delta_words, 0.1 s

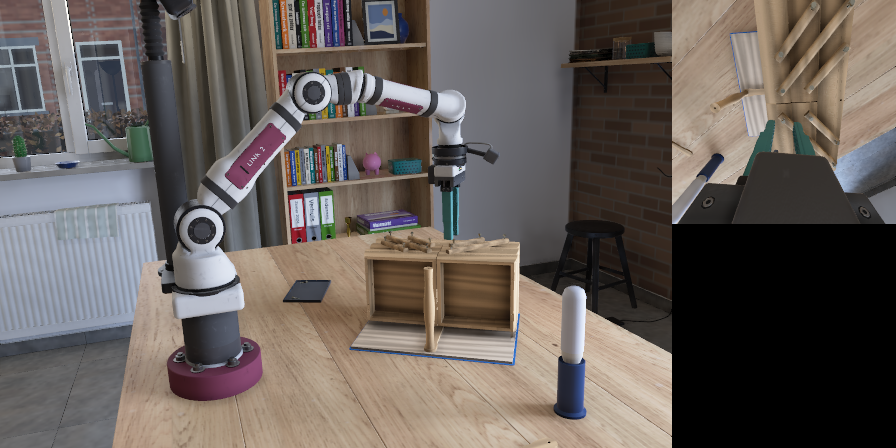R 214 309 1159, 0 100 0, 46 0 89, 26. Camera 523, -1 23 97, 100 6 0

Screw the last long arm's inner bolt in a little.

R left 2 down 1 tipaway 0
